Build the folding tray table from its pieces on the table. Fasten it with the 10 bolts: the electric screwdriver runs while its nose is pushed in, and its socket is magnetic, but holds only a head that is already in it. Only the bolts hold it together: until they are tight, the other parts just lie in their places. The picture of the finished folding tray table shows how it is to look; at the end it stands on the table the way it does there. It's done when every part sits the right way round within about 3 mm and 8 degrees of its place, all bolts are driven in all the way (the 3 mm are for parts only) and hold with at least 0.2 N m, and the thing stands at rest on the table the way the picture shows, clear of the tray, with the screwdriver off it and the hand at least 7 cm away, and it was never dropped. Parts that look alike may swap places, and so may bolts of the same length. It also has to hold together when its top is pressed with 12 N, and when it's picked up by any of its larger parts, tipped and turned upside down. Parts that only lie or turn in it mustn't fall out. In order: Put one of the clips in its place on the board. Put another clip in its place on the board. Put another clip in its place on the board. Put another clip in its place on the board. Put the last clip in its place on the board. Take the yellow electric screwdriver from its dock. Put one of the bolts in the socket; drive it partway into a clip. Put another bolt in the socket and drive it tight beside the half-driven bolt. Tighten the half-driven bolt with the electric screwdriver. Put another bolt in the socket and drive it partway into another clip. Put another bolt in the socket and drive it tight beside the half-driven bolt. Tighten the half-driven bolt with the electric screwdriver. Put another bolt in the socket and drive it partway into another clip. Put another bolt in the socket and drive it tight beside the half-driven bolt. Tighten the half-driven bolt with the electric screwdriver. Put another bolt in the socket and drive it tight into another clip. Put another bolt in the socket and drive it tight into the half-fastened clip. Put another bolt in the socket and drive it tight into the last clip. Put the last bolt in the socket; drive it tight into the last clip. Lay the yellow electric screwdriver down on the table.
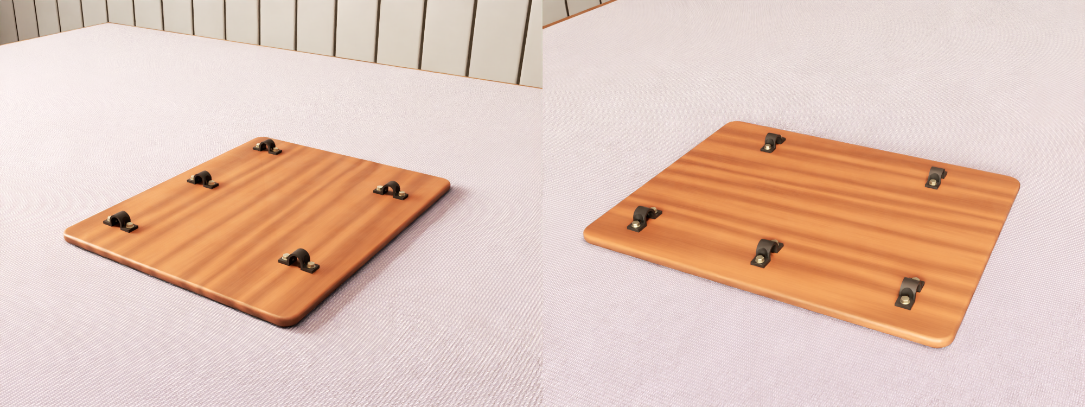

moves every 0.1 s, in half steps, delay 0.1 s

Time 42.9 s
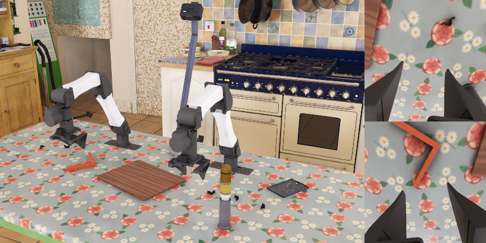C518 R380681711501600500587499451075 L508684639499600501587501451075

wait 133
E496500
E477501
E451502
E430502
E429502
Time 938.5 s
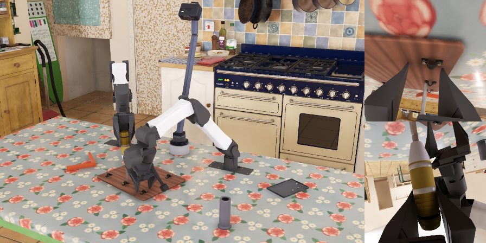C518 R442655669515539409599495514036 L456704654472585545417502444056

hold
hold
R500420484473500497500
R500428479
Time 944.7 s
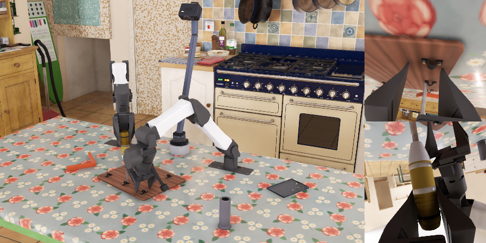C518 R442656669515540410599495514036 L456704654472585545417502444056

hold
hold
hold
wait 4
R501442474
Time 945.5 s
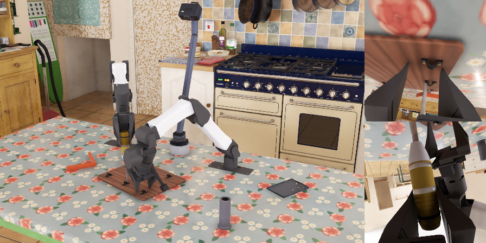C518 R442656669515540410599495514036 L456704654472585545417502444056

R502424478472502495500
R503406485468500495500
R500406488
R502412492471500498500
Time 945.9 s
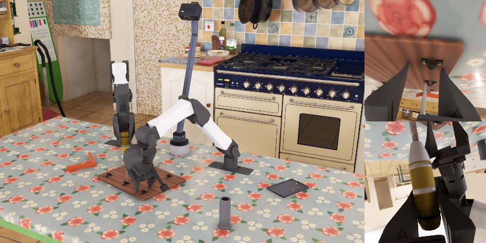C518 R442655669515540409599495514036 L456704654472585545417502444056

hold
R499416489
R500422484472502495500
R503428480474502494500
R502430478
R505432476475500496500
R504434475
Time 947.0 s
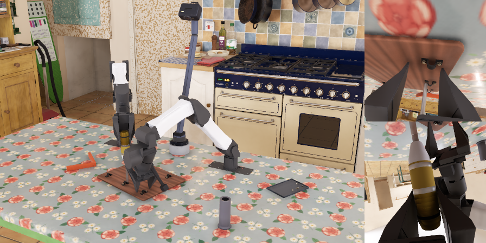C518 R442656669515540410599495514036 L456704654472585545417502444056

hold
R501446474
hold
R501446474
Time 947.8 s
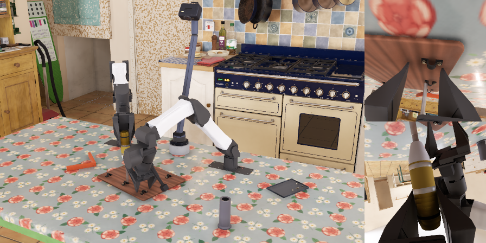C518 R442656669515540410599495514036 L456704654472585545417502444056

hold
hold
hold
hold
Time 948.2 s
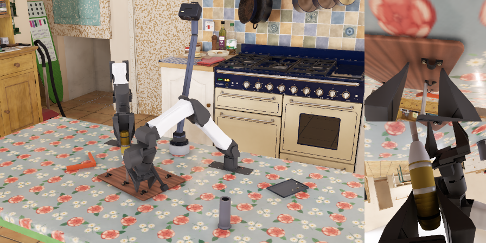C518 R442656669515540410599495514036 L456704654472585545417502444056

hold
hold
hold
hold
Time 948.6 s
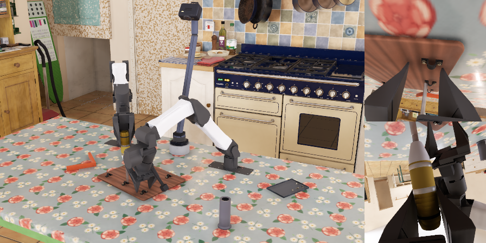C518 R442656669515540410599495514036 L456704654472585545417502444056

hold
hold
hold
hold
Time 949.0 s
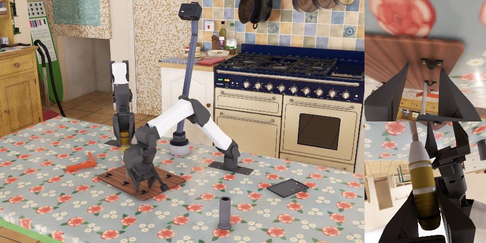C518 R442656669515540410599495514036 L456704654472585545417502444056

hold
hold
R502438476
R501416481472502495500
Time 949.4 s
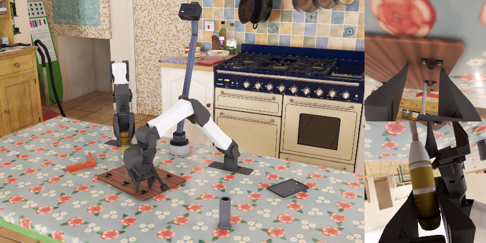C518 R442656669515540410599495514036 L456704654472585545417502444056

R498402485468502495500
R500406488470500496500
R499410489471500498500
hold
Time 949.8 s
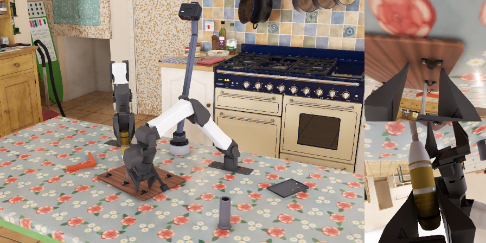C518 R442656669515540410599496514036 L456704654472585545417502444056

R499414487
R500422484472502495500
R500428479474502494500
R500430479
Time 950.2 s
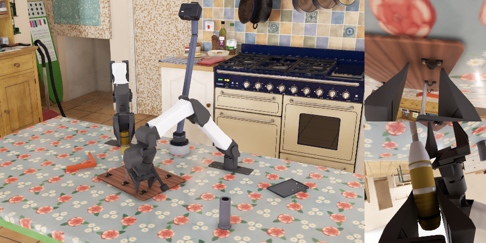C518 R442656669515540410599496514036 L456704654472585545417502444056

R503432477475500496500
R503436477
R504438475476502495500
R501440474477502497500
R500442472
R503444473
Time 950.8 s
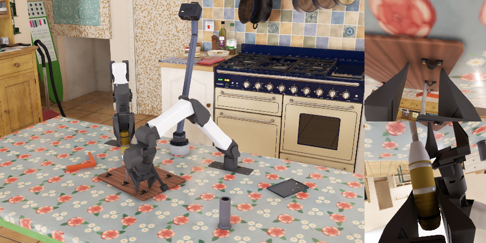C518 R442656669515540410599496514036 L456704654472585545417502444056

R503446473
hold
hold
hold
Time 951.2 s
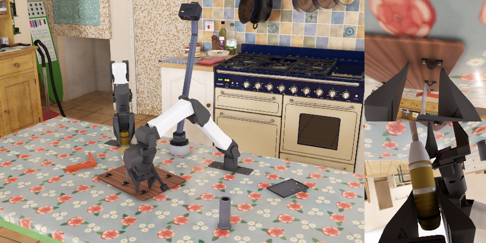C518 R442656669515540410599496514036 L456704654472585545417502444056

hold
hold
hold
hold
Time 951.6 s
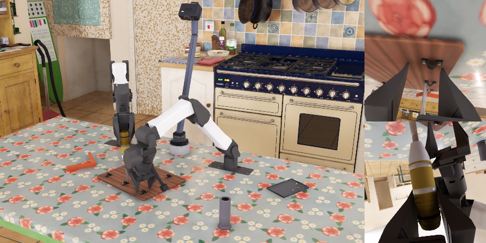C518 R442656669515540410599496514036 L456704654472585545417502444056

hold
hold
hold
hold
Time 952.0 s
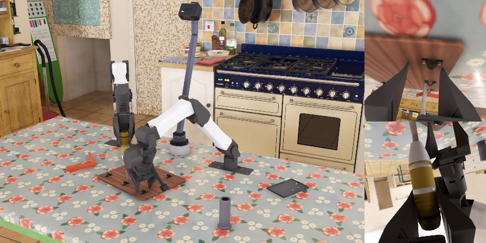C518 R442656669515540410599496514036 L456704654472585545417502444056

hold
hold
hold
hold
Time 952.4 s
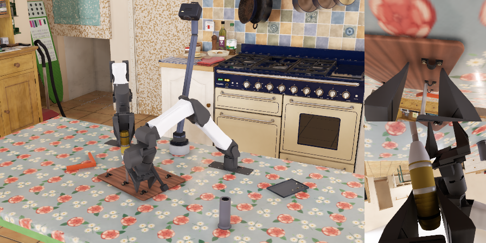C518 R442656669515540410599496514036 L456704654472585545417502444056

hold
hold
hold
hold
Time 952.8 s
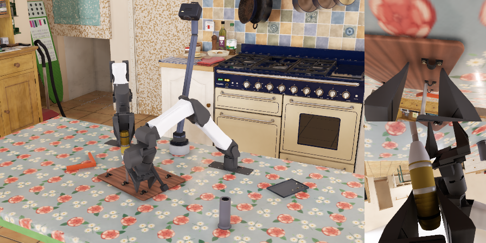C518 R442656669515540410599496514036 L456704654472585545417502444056

hold
hold
R502432476475502496500
R502408483469502494500
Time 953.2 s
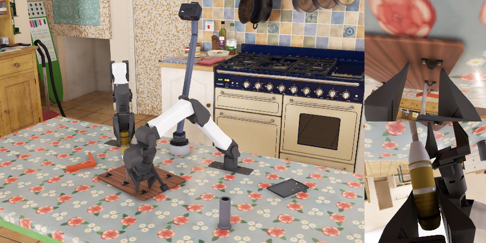C518 R442656669515540410599496514036 L456704654472585545417502444056

R501404486
R500412488
R500416488471502493500
hold
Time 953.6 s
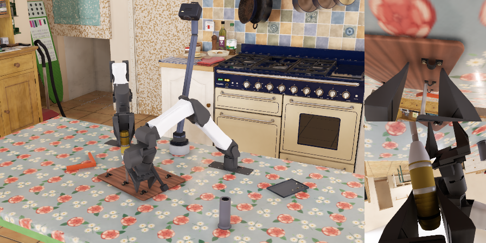C518 R442656669515540410599496514036 L456704654472585545417502444056

R503418485
R503424480472502495500
R504428479
R501430477475502496500
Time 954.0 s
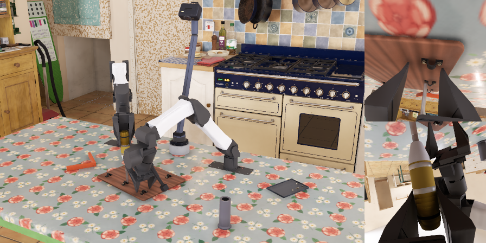C518 R442656669515540410599496514036 L456704654472585545417502444056

R501434477
R503436477
R505438476476500495500
R504440475
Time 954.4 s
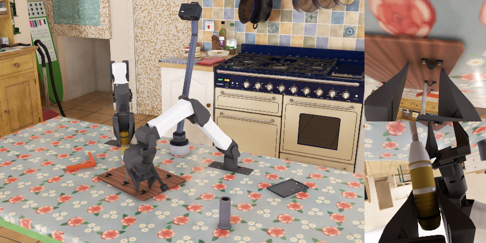C518 R442656669514540410599495514036 L456704654472585545417502444056

R504442475477500497500
R504446475
R503446473
hold
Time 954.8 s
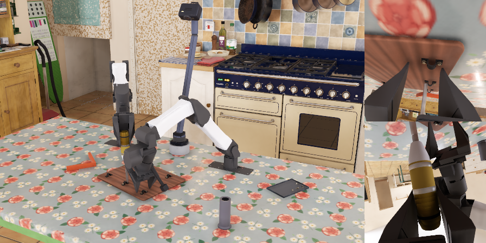C518 R442656669514540410599495514036 L456704654472585545417502444056

hold
hold
hold
hold
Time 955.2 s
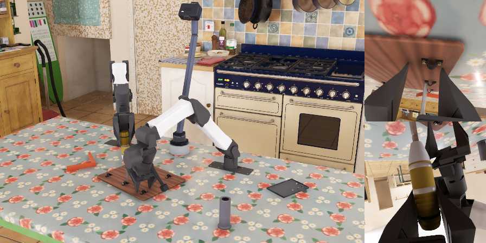C518 R442656669515540410599495514036 L456704654472585545417502444056

hold
hold
hold
hold
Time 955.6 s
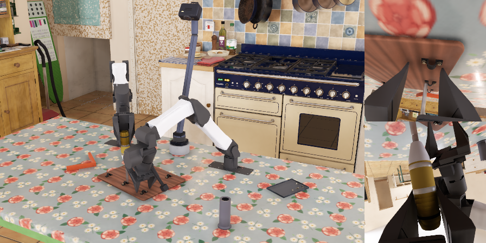C518 R442656669515540410599495514036 L456704654472585545417502444056

hold
hold
hold
hold
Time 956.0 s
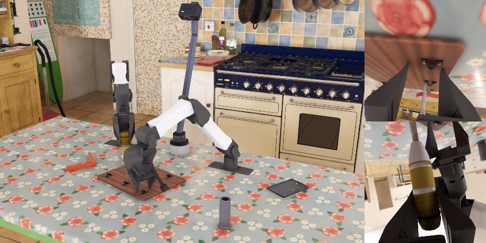C518 R442656669515540410599495514036 L456704654472585545417502444056

hold
hold
hold
hold
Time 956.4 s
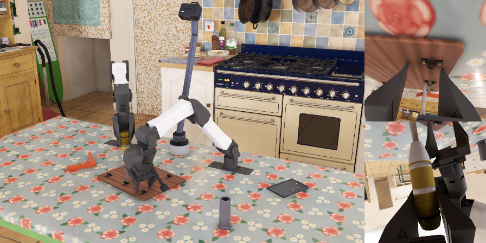C518 R442656669515540410599495514036 L456704654472585545417502444056

hold
hold
hold
hold
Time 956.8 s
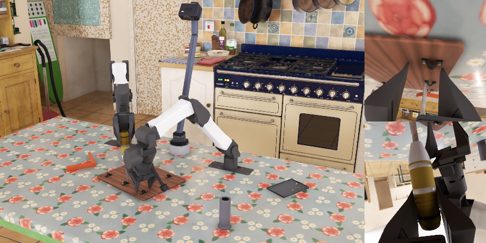C518 R442656669515540410599495514036 L456704654472585545417502444056

R502430478475500496500
R500406484469502494500
R498402488
R496410489
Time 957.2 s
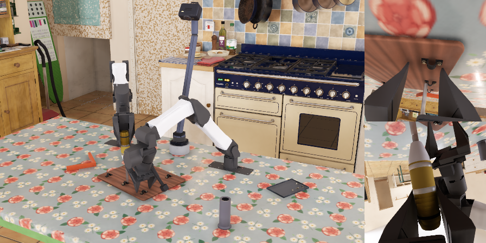C518 R442655669514540409599495514036 L456704654472585545417502444056

R499414489471502493500
hold
R500420484
R500424479472500495500
R501428477473500497500
R501432477475500496500
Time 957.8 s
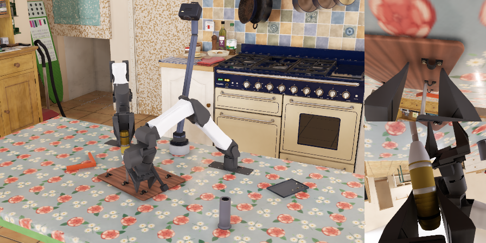C518 R441656669514540409599495514036 L456704654472585545417502444056

R501434477
R503436477
R502438476477502497500
R501442474
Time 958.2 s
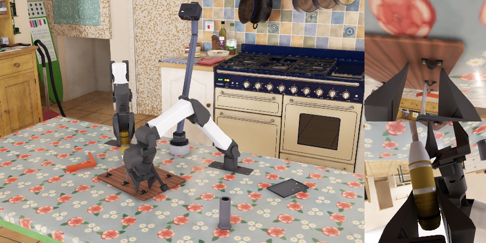C518 R442656669515540410599495514036 L456704654472585545417502444056

R501444474
R501446474
hold
hold
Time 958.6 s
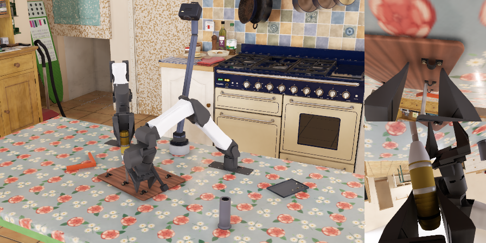C518 R442656669515540410599495514036 L456704654472585545417502444056

R501448474
hold
hold
hold
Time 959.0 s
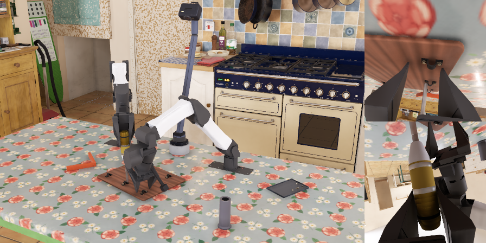C518 R442656669515540410599495514036 L456704654472585545417502444056

hold
hold
hold
hold
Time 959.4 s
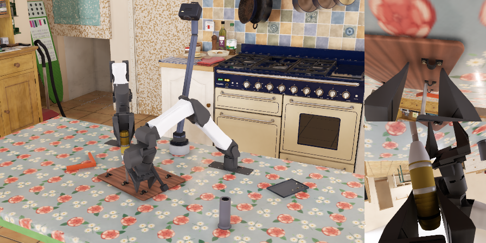C518 R442656669515540410599495514036 L456704654472585545417502444056

hold
hold
hold
hold
